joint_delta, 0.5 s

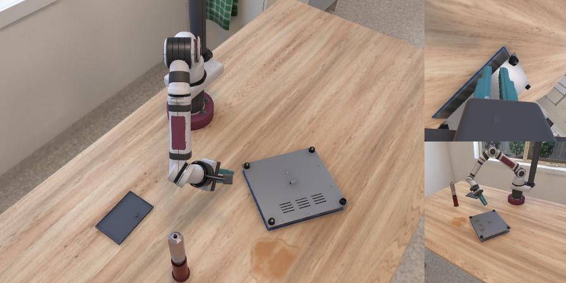R joints 51 50 95 9 84 69, 303 -176 74, 13 68 -72, -29 72 63, 10. Camera 638 -694 986, -39 50 -77, 78 62 1

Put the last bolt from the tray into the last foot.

R595467497423402797500
